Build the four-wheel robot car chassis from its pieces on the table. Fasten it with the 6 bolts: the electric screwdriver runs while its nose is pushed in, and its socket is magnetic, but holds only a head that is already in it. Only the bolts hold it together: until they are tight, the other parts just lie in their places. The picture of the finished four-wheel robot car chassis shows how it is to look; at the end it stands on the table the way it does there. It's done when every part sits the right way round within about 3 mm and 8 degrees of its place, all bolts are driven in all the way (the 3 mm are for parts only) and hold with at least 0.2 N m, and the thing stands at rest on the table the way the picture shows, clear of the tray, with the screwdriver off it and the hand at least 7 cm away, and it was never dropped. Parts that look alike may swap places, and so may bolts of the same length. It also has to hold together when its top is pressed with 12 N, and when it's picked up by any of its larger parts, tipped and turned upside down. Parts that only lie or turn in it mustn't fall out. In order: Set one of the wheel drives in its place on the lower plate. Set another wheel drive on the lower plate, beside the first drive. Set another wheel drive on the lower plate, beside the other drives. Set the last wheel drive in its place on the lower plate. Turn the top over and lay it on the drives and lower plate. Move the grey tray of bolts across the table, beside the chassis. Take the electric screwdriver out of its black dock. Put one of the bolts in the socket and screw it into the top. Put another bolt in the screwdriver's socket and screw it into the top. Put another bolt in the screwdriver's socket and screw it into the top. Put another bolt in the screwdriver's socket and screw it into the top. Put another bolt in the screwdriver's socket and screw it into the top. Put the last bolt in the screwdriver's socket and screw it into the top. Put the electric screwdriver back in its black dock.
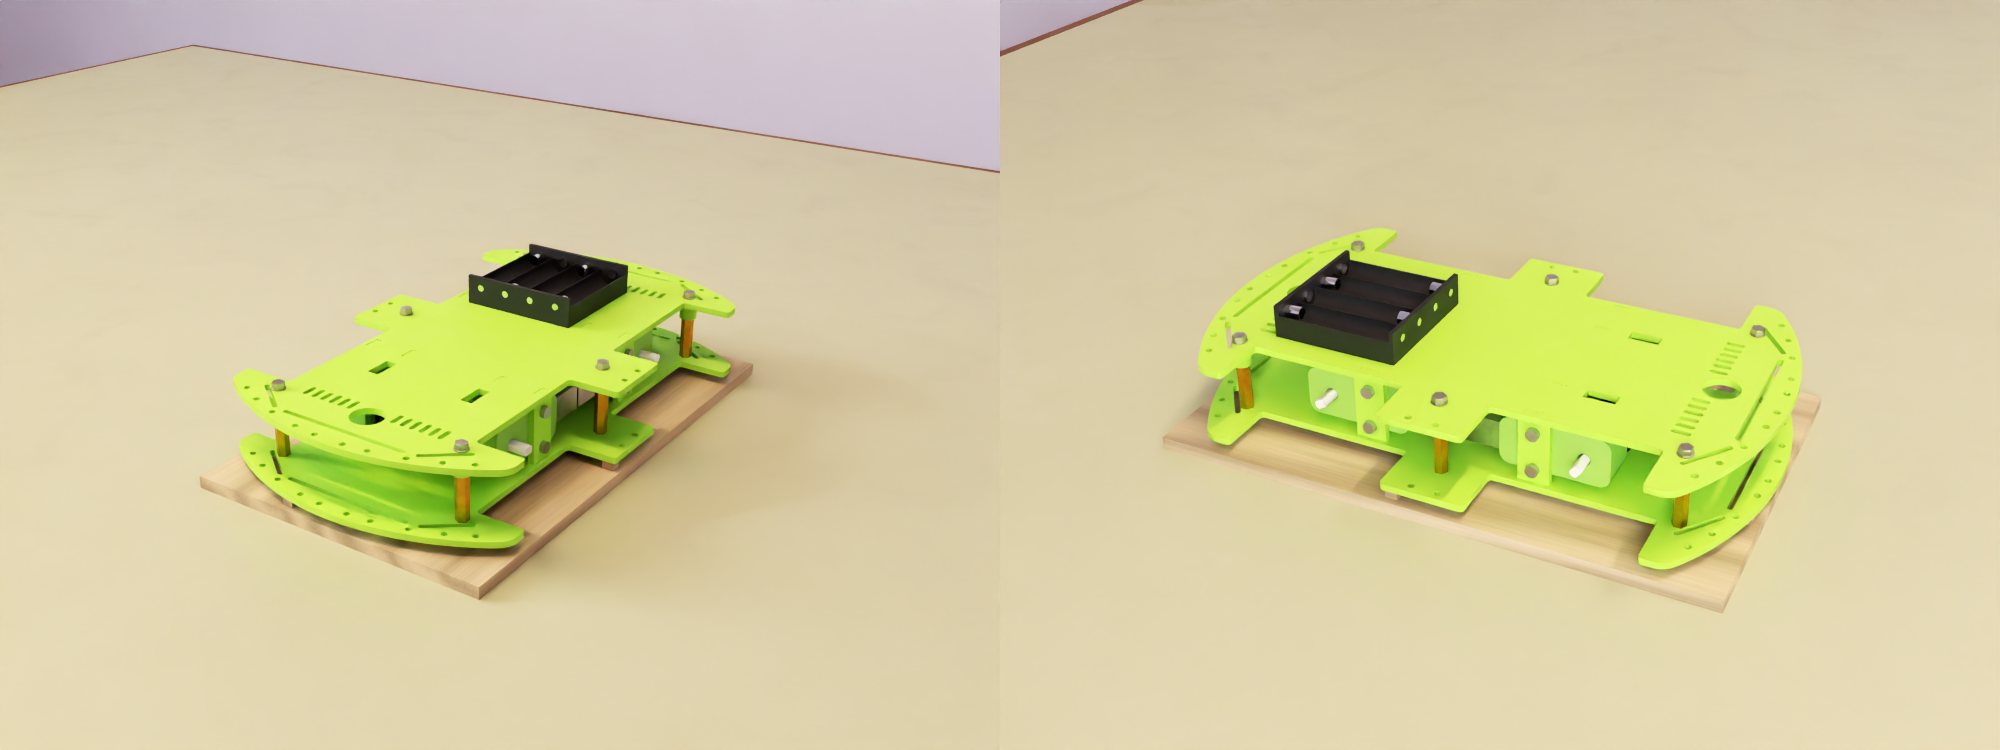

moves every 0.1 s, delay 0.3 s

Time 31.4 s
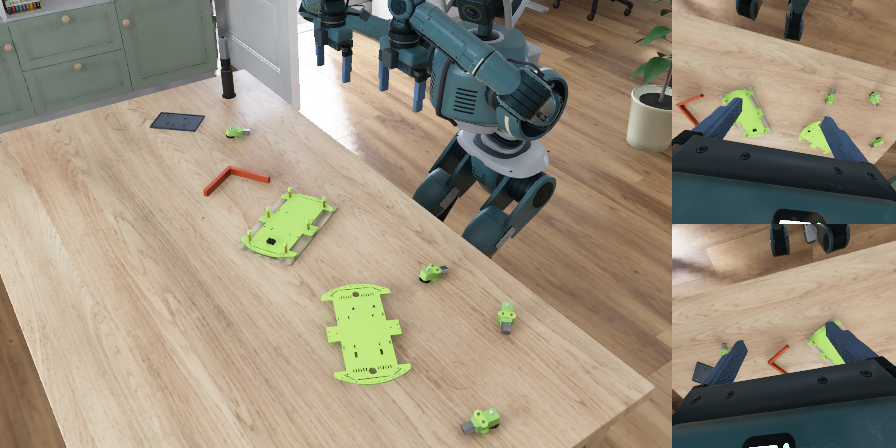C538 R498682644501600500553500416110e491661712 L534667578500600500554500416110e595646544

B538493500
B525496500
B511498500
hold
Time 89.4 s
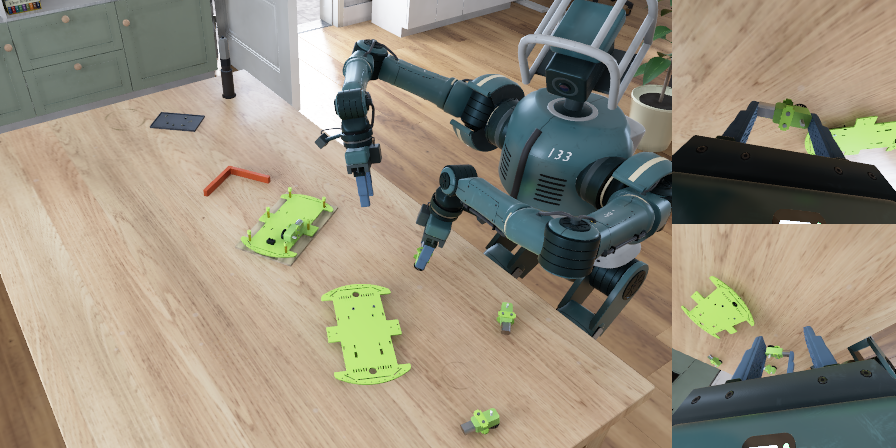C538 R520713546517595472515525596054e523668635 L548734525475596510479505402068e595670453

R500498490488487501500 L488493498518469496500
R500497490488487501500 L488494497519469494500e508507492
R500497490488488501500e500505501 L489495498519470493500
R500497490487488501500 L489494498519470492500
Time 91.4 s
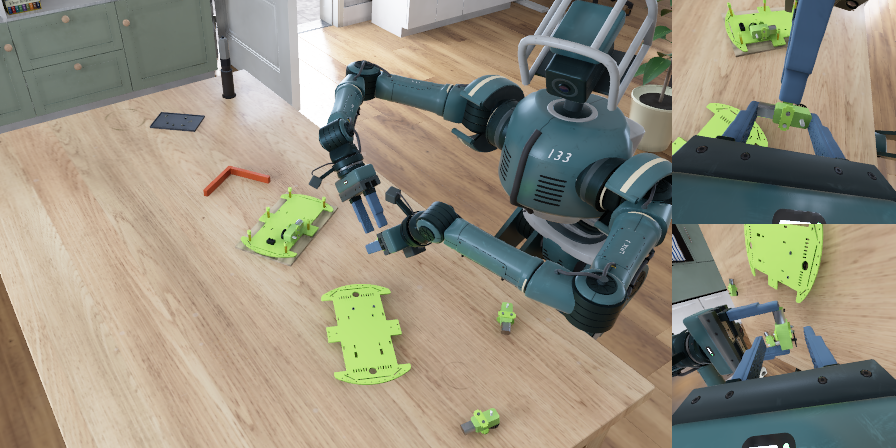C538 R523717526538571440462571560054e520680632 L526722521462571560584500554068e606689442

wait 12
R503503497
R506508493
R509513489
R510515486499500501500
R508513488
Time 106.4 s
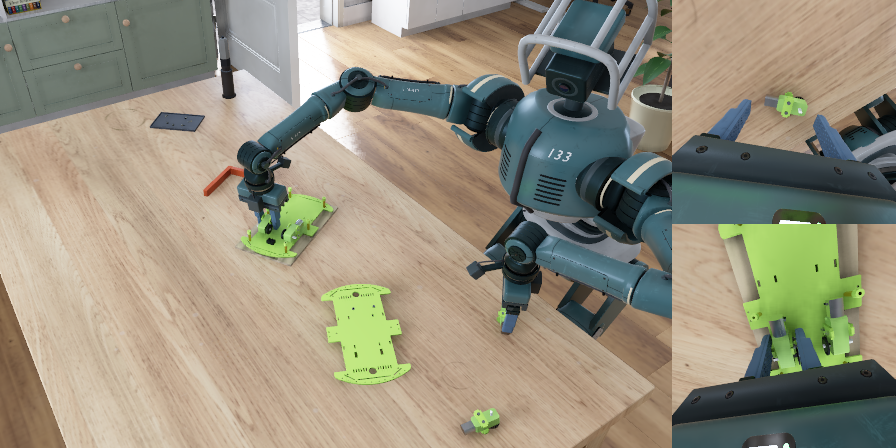C538 R461747570508598516589500454032e514674606 L589739487505598520521480596088e643678427

hold
R500501500
R499501500
hold
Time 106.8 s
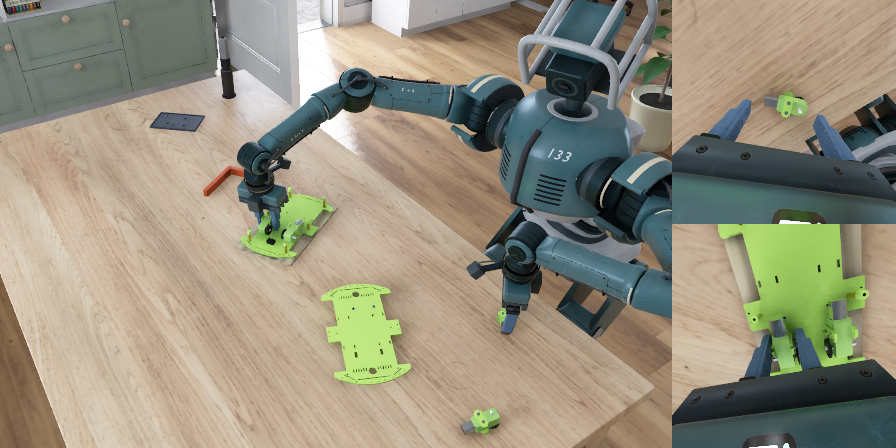C538 R461748570508598516589500454032e514674606 L589739487505598520521480596088e643678427

R498501501
R498501501
R498501501
R498500501
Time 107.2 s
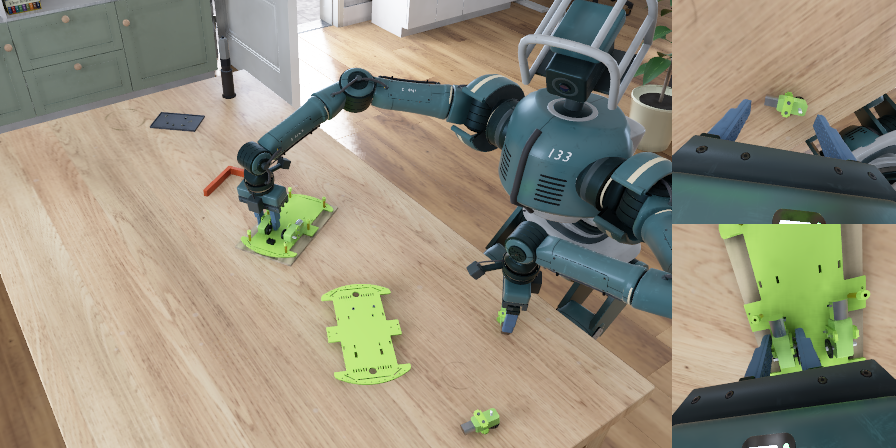C538 R461748570508598516589500454032e514674606 L589739487505598520521480596088e643678427

R499500500
R500500498
R500500497
R500500498499500501500
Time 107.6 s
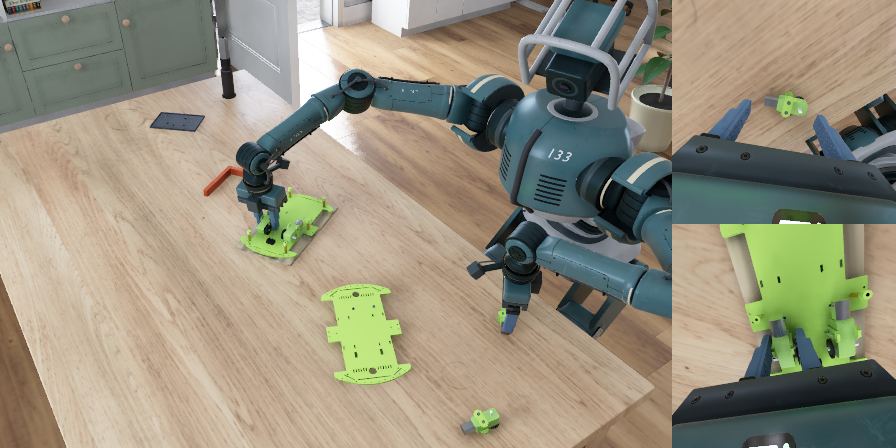C538 R460748571509598516589499454032e514675606 L589739487505598520521480596088e643678427

R500501499494500503500
R500501499490500505500
R500501500489500505500
R500501500491500504500
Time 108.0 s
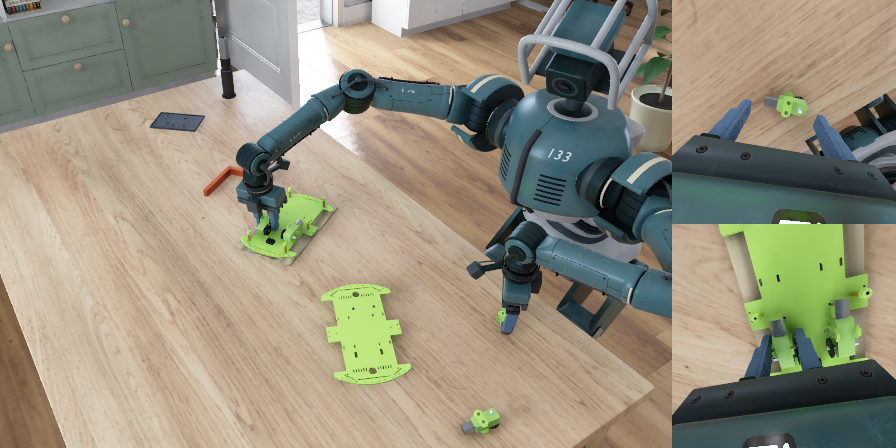C538 R460748570508598516589500454032e514675606 L589739487505598520521480596088e643678427

R500502501495500502500
R500502501
hold
hold
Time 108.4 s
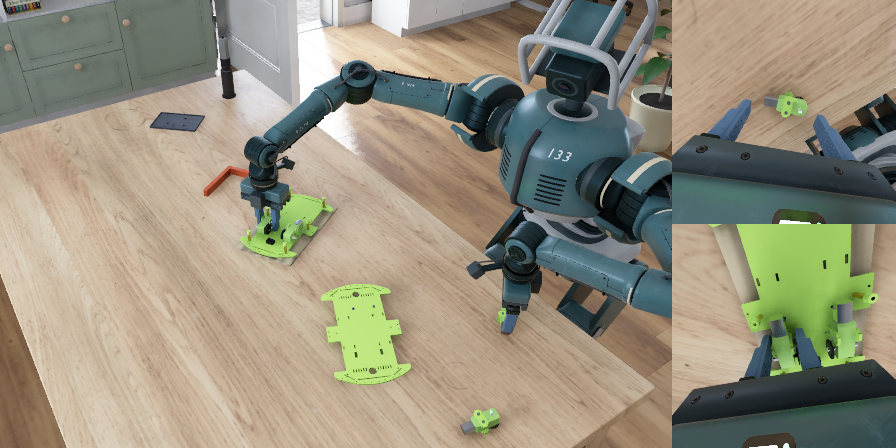C538 R460749570501600502589500454032e516673616 L589739487505598520521480596088e643678427

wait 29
R500503501500500500514
hold
hold
R500501500
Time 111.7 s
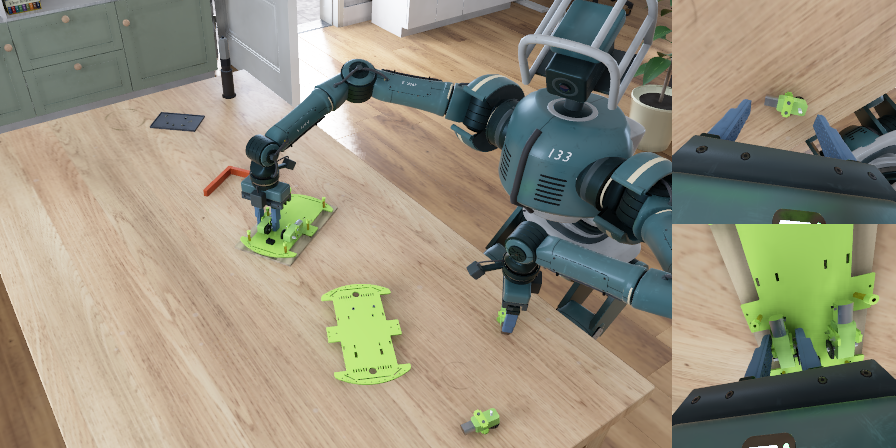C538 R460749570500600500589500454032e516673617 L589739487505598520521480596088e643678427

R501499500 L500502501
R501493500 L501508503
R500484501 L503514505
R499475501 L504518505
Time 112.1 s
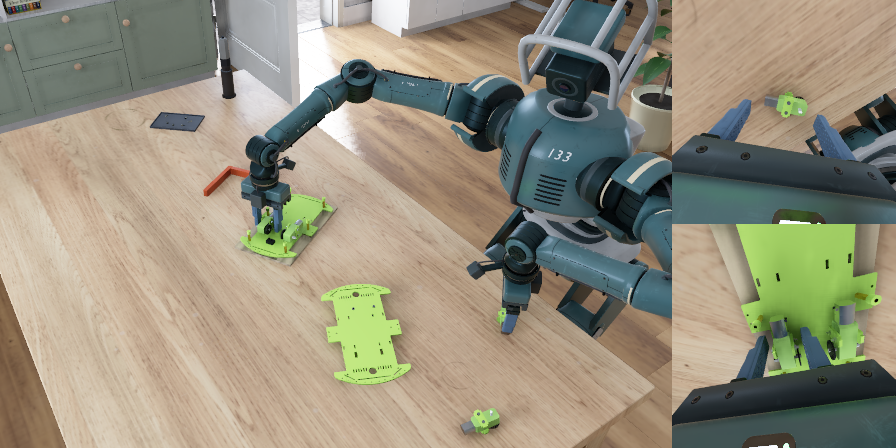C538 R460749570500600500589500454046e516674617 L589739487504598520521480596088e643678427

R499472501 L503518505500500501500
R500475500 L502515504
R501484500 L501510502
R501493499
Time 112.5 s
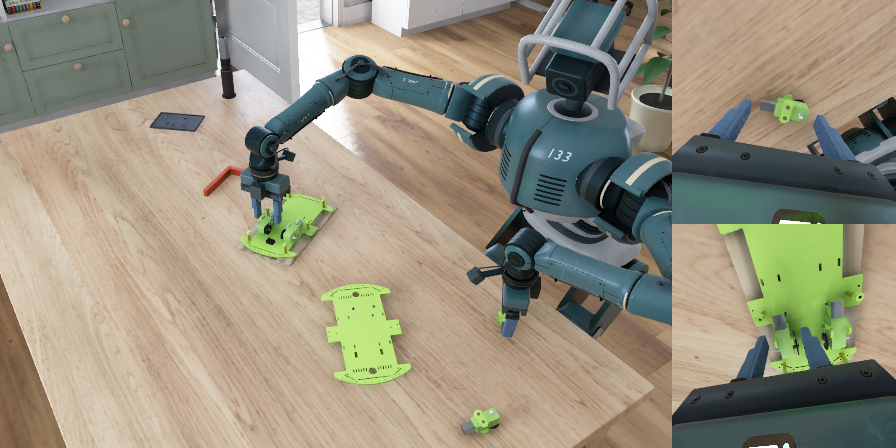C538 R460742571500600500589500454046e517671618 L590745489505598520521480596088e642681427

R500498500
hold
L500500500500500500460
L500500500500500500460
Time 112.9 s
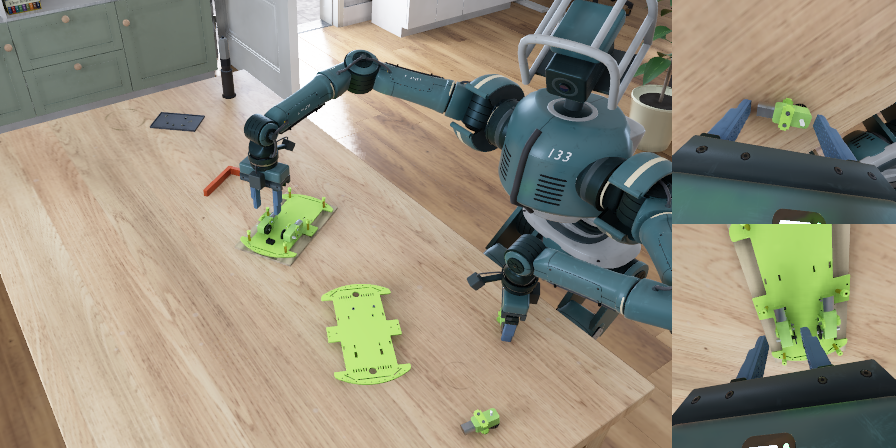C538 R460736571500600500589500454046e517668619 L590749489504598520521480596088e642683427

L500500500500500500460
L500500500500500500460
L500500500500500500490
L500500500500500500490
L500500500500500500490
